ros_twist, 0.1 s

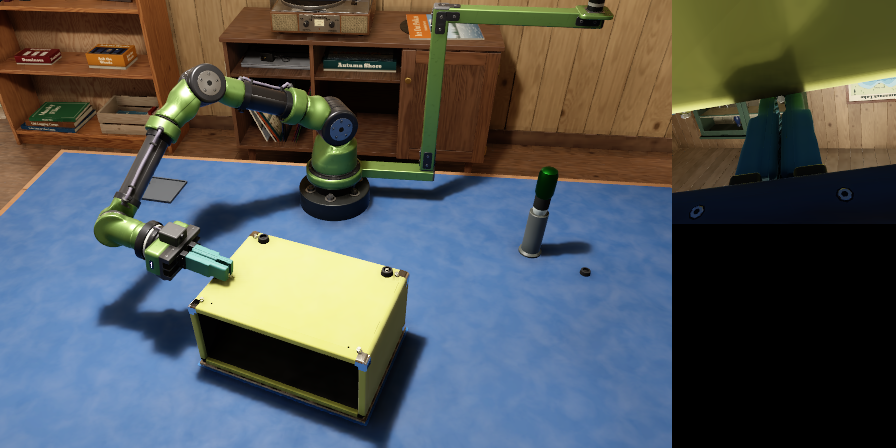R 453 -125 169, 24 96 -14, -97 24 -1, 6. Camera 1140 166 814, -78 -11 -61, -13 99 -1

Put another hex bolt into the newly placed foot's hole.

twist: {linear: {x: -0.059, y: 0.037, z: 0.053}, angular: {x: -0.82, y: -0.20, z: 0.20}}
gripper: {position: 0.000}
